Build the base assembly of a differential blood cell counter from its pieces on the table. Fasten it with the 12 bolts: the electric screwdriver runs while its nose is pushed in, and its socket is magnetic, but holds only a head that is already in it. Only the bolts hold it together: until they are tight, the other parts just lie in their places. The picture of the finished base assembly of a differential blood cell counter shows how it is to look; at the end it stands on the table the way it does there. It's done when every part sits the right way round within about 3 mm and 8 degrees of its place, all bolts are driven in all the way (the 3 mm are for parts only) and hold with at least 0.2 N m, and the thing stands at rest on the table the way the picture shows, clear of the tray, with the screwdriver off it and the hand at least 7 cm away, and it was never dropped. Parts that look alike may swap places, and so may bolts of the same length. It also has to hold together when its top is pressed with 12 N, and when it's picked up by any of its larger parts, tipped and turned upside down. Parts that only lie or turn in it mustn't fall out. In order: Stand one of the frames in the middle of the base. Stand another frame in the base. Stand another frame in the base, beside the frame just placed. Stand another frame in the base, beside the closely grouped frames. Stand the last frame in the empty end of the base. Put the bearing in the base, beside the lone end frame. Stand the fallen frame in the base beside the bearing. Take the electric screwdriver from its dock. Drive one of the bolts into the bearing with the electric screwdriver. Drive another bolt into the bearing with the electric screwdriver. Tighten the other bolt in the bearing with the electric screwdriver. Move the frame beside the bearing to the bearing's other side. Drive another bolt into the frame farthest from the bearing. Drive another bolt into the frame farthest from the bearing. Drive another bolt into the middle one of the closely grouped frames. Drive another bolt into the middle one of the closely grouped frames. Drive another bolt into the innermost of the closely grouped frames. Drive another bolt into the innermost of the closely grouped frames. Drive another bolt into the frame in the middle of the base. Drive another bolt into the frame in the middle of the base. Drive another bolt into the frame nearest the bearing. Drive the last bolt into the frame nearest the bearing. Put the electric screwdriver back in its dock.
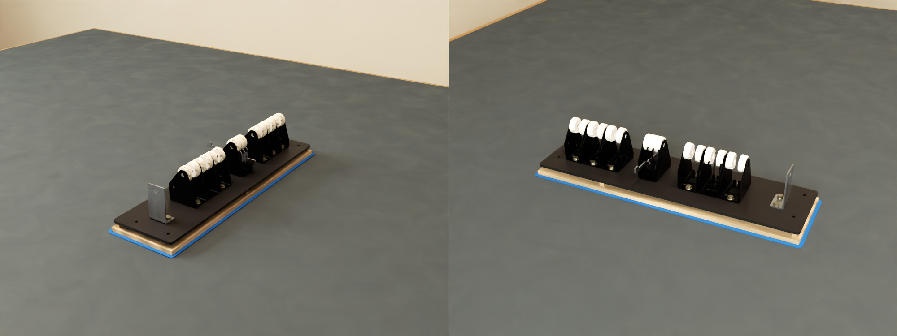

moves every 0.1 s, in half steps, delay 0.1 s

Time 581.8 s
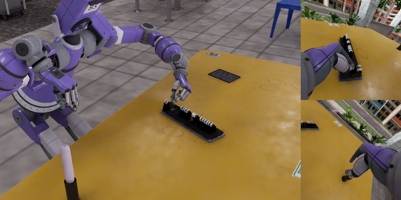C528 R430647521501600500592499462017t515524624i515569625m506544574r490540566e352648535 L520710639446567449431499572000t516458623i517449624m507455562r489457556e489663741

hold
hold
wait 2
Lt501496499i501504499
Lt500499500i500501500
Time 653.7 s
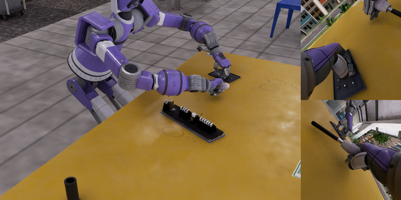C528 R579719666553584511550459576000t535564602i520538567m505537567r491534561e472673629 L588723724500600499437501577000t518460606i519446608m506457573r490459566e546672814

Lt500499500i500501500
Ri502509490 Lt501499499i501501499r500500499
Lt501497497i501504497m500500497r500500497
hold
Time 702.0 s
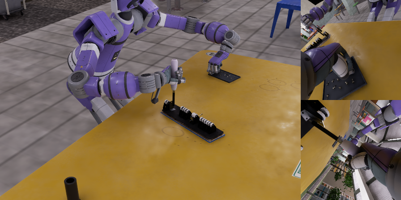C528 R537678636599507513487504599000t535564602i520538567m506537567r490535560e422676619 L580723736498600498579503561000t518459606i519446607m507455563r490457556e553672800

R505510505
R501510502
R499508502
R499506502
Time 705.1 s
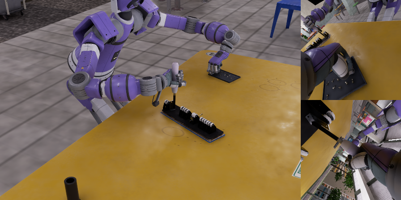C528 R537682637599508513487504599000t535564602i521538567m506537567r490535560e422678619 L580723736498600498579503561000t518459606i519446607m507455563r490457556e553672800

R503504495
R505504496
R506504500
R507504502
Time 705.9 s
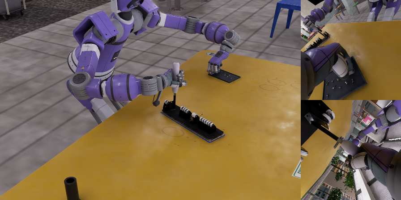C528 R537682638599509513487504599000t535564602i520538567m505537567r491535561e422678619 L580723736498600498579503561000t518459606i519446607m507455563r490457556e553672800

R494504500
R495504497
R498506494i501509490r499509492
R505510495m500509492
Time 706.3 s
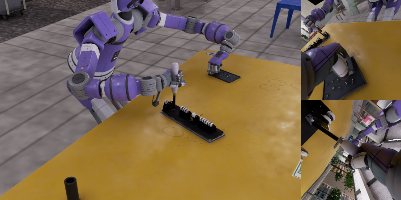C528 R537683637599508513487504599000t535564602i520538567m505537567r491535560e421678619 L580723736498600498579503561000t518459606i519446607m507455563r490457556e553672800

R507514496
R510514497
R508512500 Lt499498499
R507510502m500509492
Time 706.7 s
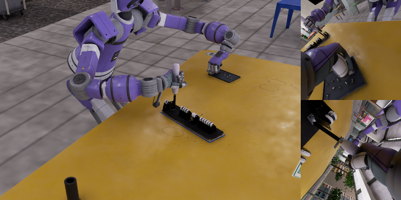C528 R538684637599510513487503599000t535564602i520538567m505537567r491535560e423678619 L580723736498600498579503561000t518459606i519446607m507455563r490457556e553672800

R504508505
R500508506
R497508505i502509490
R497508503m501510492 Lt500498499
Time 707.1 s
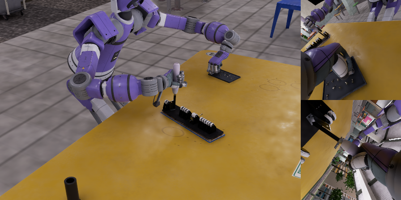C528 R538684638599510513487504599000t535564602i520538567m505537567r491535560e423678619 L580723736498600498579503561000t518459606i519446607m507455563r490457556e553672800

R496508499r499509493
R495508497
R498508494
R502510493
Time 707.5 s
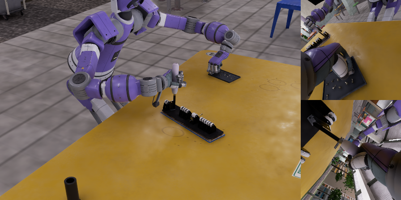C528 R537683637599509513487504599000t535564602i520538567m506537567r490535560e422678619 L580723736498600498579503561000t518459605i519446607m507455563r490457556e553672800

R503506497
R502502501
R501496502i501509490
R498492501m499509492
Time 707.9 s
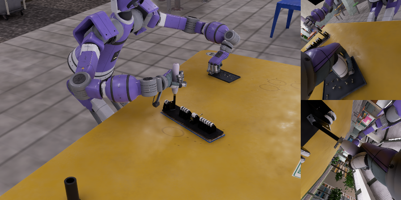C528 R537683637599509513487504599000t535564602i520538567m506537567r490535560e422678619 L580723736498600498579503561000t518459605i519446607m507455563r490457556e553672800

R496490501
hold
hold
Ri500509490
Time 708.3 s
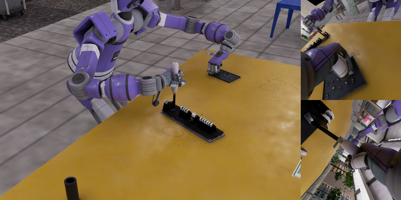C528 R537682638599507513487504599000t535564602i520538567m505537567r490535560e421678619 L580723736498600498579503561000t518459605i519446607m507455563r490457556e553672800

hold
hold
hold
hold
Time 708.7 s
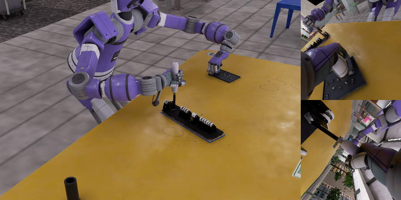C528 R537682638599507513487504599000t535564602i520538567m505537567r490535560e421678619 L580723736498600498579503561000t518459605i519446607m507455563r490457556e553672800

Rm500510492
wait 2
R500498500
R502484499i501509490
R502466499501500502500
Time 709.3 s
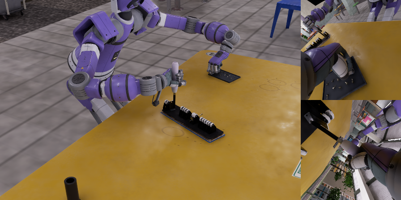C528 R537680637599507513487504599000t535564602i520538567m505537567r490535560e422677619 L580723736498600498579503561000t518459605i519446607m507455563r490457556e553672800

R514454506505504509500
R529456515512508520500
R547492526519512530500 Lt501497499
R560534537525514539500
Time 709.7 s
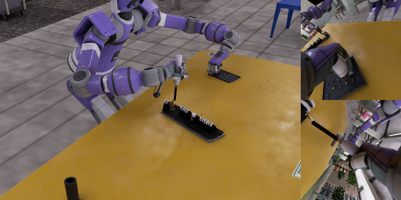C528 R544676641597521508494493600000t535564602i520538567m505537567r490535560e427673617 L580723736498600498579503561000t518459606i519446606m507455563r490457556e553672800

R567562540526516543500 Li500504498
R569566541527518544500i502509491
R568566541527520544500 Lt500497498i500502500
R568566541529520544500
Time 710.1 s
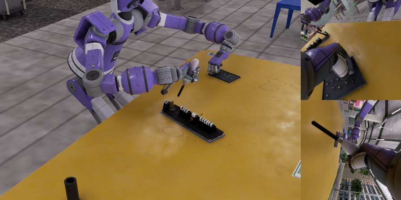C528 R556688648589545503509476597000t535564602i520538567m505537567r490535560e440674618 L580723736498600498579503561000t518459606i519448606m507455563r490457556e553672800

R567566540529518544500
R569568541529518546500i501509490
R569566539527518544500
R569566539527518544500
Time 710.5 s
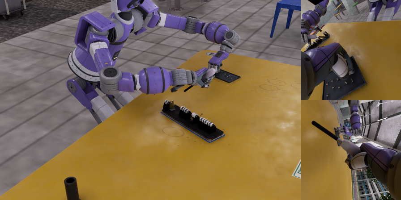C528 R570703657572569505530462588000t535564602i520538567m505537567r490535560e458672621 L580723736498600498579503561000t518459605i519448606m507455563r490457556e553672800

R565568538526518543500
R556564536523516539500
R527552532515510525500
R501540527
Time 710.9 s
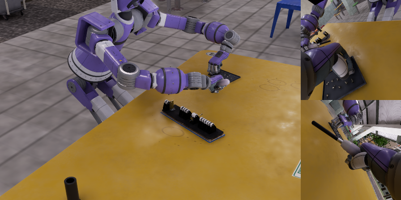C528 R580716664554584511548459577000t535564602i520538567m505537567r490535560e473673629 L581723736498600498579503561000t518459605i519448606m507455563r490457556e553672800

R489524513501502504500i500509490 Lt500497499
hold
hold
hold
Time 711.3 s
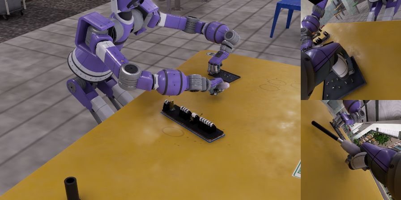C528 R579719666553584511550459576000t535564602i520538567m505537567r490535560e472673629 L580723736498600498579503561000t518459605i519448606m507455563r490457556e553672800

hold
hold
R500500500500500500500
hold
Ri501509490
Rm501510492
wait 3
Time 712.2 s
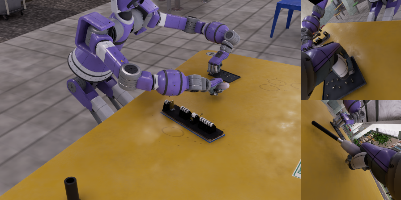C528 R579719666553584511549459577000t535564602i521538567m505537567r490535560e472674629 L580723736498600498579503561000t518459605i519448606m507455563r490457556e553672800

hold
hold
Rm499509492
hold
hold
Ri502508490
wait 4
Ri501509490
hold
hold
hold
Ri500509490
hold
L499500498
L496486495
L486476485498500499500
Rm501510492 L467480462494500493500t500497498
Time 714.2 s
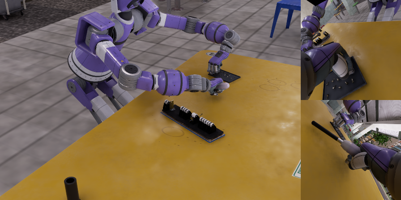C528 R579719666553584511549459577000t535564602i520538567m505537567r490535560e472674629 L580722735498600498579503561000t518458606i519448606m507455563r490457556e553671801

L446492440491500490500i500503499
L513504517503500503500
Lt500496498
hold
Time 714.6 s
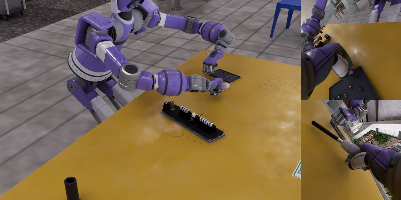C528 R579719666553584511549459577000t535564602i520538567m506537567r490535560e472674629 L579721734499600498579503561000t518458606i519448607m507455563r490457556e552672801

Ri501508489
Rm500510492
hold
hold
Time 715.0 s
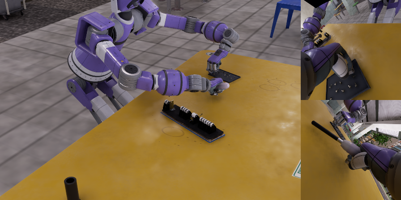C528 R579719666553584511549459577000t535564602i520538567m506537567r490535560e472674629 L579721734499600498579503561000t518458606i519448607m507455563r490457556e553672801

Rm499510492
hold
Ri501509490
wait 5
L505496496500494500500t500497498i500502499m500500501r500500501
L514492492502486499500t500499499i500500501m500502504r500502505
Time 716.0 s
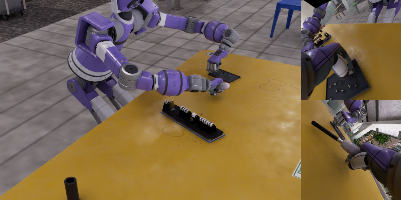C528 R579719666553584511549459577000t535564602i520538567m505537567r490535560e472674629 L579720734498600498579503562000t518458606i519448607m507455563r490457556e553672801

L529490484503472497500t500506500i499494501m500503507r500500507
L545492475505456496500t500507501i499493501m499501506r500502508
Rm500510492 L557492467505444496500m499500504e507490490
L561492466503440497500m500500502
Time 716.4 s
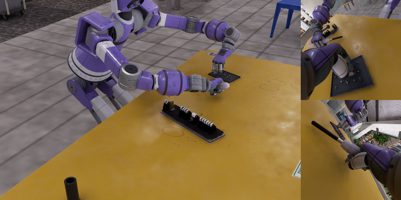C528 R579719666553584511549459577000t535564602i520538567m505537567r490535560e472674629 L588719729500600501558499581000t518464606i518442608m506457570r490459565e554671799

L563492466501438498500i500499500m500500502
L559492467498442499500m500500502
L549496474496452499500m500500502
L531504485496468499500m500500502
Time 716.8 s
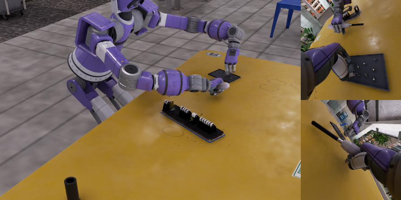C528 R579719666553584511549459577000t535564602i520538567m505537567r490535560e472674629 L599717723500600501522499597001t518465607i518441608m506458572r490460566e555670796

Rm501510492 L516508491498484499500m500499502
L505504496
hold
hold
hold
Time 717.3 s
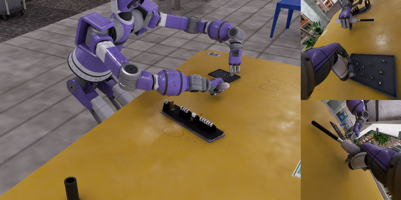C528 R579719666553584511549459577000t535564602i520538567m505537567r490535560e472674629 L602718722500600500516500599001t518465607i518441608m506457574r490460566e555671795

hold
Rm499510492
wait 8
L500500500
hold
hold
hold
hold
hold
Ri502509491m501510492
hold
Rr500510494
hold
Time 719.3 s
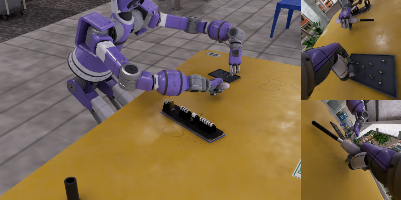C528 R579719666553584511549459577000t535564602i521538567m506537567r491535560e472674629 L602718722500600500516500599001t518465607i518441608m506457574r490460566e555671795

Ri501509490
Rm499509492r499509493
hold
Ri500509490
hold
hold
Rr499509493
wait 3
Ri501508490
hold
L496502501t500501500i500499500
L484506502500504500500
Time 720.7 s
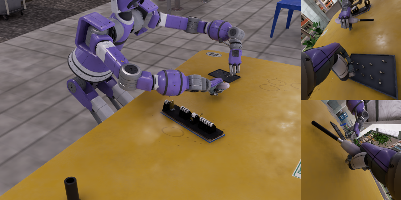C528 R579719666553584511549459577000t535564602i520538567m505537567r491535560e472674629 L601719722500600500516500599002t518466607i518440608m506457574r490460566e555671796

Rr498509493 L474510505500508500500
L475516507500510500500
L481520505
Ri501508489 L490520501500504500500
